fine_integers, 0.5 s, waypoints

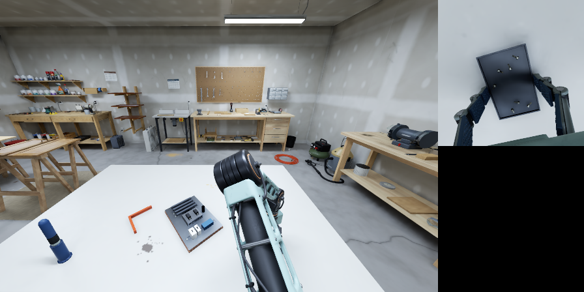R 507 -94 25, -1 0 -100, -33 94 0, 95. Base. Camera 14 135 721, 93 0 -37, 0 -100 0
50660,-9409,2485,5229,-30886,-20,9545,0,0,0

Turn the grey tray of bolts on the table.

51070,-9862,2772,6680,-30649,-6,8597,22,0,0
